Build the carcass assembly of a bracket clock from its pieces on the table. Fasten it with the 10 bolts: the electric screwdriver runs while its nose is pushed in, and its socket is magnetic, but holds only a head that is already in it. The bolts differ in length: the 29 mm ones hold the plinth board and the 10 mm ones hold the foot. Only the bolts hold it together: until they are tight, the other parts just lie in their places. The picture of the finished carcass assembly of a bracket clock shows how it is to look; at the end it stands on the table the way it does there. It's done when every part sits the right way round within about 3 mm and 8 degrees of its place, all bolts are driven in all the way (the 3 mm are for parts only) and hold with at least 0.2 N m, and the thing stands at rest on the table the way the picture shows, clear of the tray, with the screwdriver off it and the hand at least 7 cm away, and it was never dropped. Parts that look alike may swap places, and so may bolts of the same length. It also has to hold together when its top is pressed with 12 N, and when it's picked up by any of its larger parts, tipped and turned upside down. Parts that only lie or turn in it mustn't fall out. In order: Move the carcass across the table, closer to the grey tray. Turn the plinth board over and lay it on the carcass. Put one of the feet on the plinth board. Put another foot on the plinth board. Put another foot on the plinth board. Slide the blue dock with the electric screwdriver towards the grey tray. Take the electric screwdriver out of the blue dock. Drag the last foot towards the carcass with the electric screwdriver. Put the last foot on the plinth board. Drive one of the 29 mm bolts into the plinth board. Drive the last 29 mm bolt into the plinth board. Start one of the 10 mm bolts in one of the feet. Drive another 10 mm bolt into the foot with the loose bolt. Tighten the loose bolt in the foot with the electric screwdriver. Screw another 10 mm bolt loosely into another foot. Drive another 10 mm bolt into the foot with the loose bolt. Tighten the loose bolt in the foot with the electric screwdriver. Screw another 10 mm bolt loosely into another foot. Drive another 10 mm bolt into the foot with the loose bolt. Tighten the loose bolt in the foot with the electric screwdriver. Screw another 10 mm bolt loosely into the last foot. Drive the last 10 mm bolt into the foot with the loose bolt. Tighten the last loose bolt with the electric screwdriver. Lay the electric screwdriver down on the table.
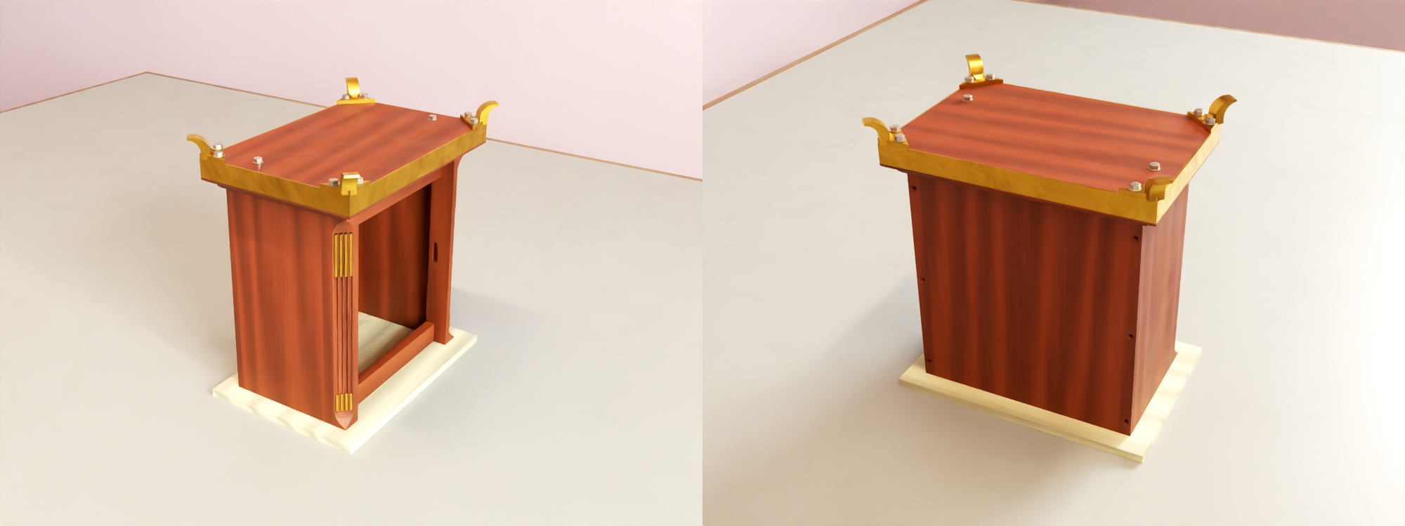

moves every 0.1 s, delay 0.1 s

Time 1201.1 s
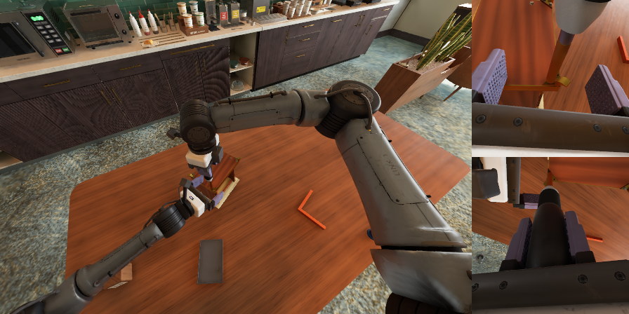C554 R477603315499600500529500596034e559555324 L476637317562526574577501436094e392616223 E473554

hold
R499500499
R500500498
R501500498
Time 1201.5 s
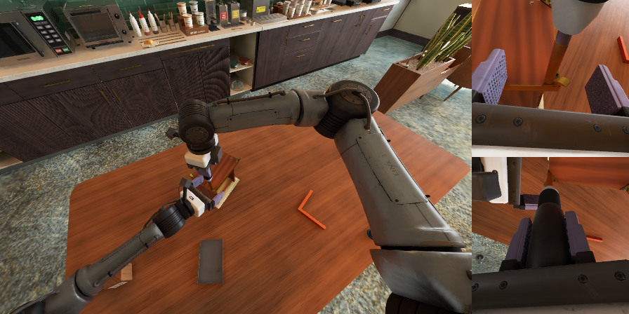C554 R477603315499600500529500596034e558555324 L476637317562526574577501436094e392616223 E473554

hold
hold
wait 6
R501500501
R502500502
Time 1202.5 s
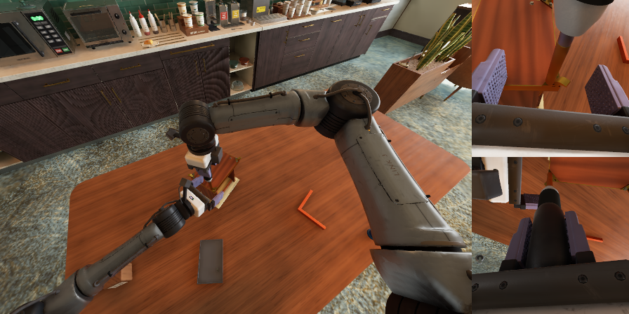C554 R477603315499600500529500596034e559555324 L476637317562526574577501436094e392616223 E473554

R501500502
R500499502
R498499501
R498499500
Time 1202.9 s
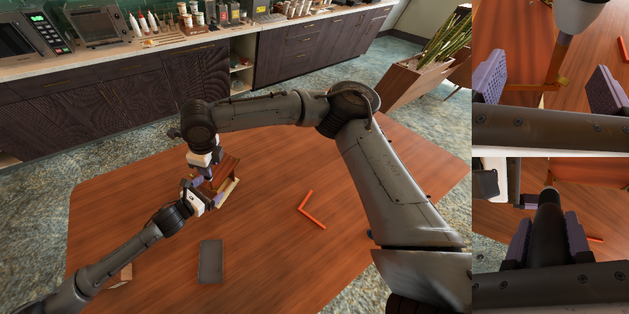C554 R477603315498600499529501596034e559556324 L476637317562526574577501436094e392616223 E473554

R498499499
R499499498
R500499498
R501499498
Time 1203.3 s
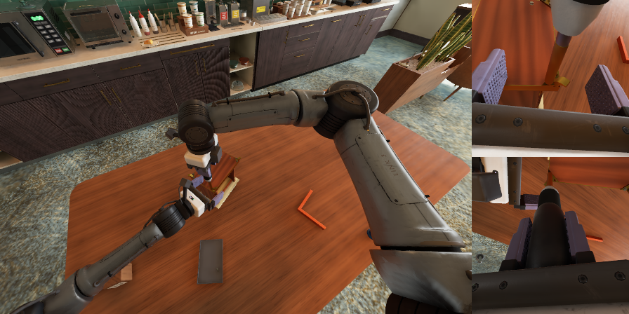C554 R477603315499600500529500596034e558555324 L476637317562526574577501436094e392616223 E473554

R502499500
R502500501
hold
R501499501
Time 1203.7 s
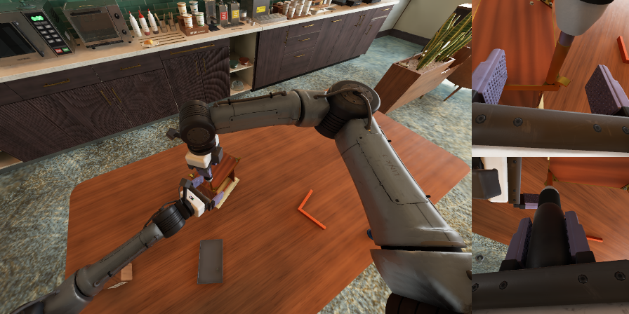C554 R477603315499600500529500596034e559556324 L476637317562526574577501436094e392616223 E473554

R501499501
hold
hold
hold
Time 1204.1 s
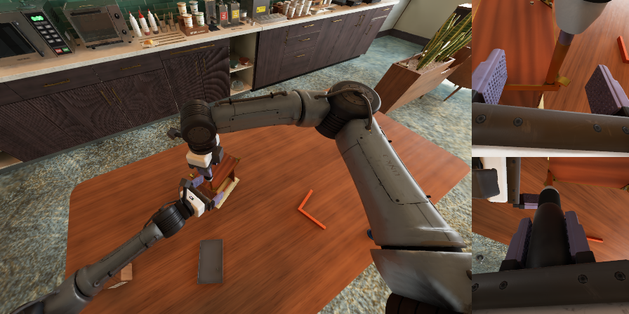C554 R477603315498600500529501596034e559556325 L476637317562526574577501436094e392616223 E473554

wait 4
R500496500
R500492500
R500488500
R500488501
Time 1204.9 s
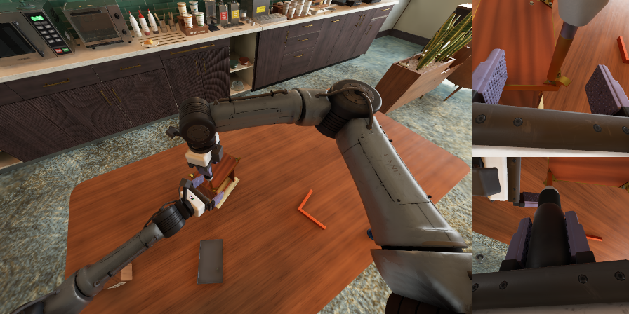C554 R477601315499600500529500596034e559555324 L476637317562526574577501436094e392616223 E473554

hold
R500497500
hold
hold
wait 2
